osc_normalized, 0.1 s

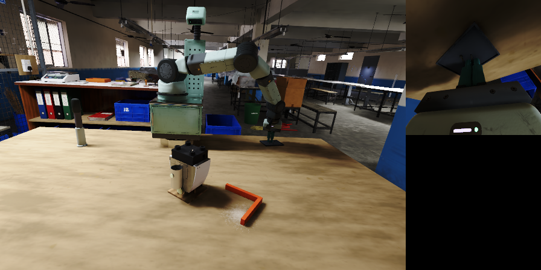R -56 533 18, -26 10 -96, -35 -94 0, 6. Camera 1076 125 413, -95 1 -32, 0 100 4

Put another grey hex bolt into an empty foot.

[0.010, 0.000, 0.032, 0.004, -0.005, 0.000, 0.89]
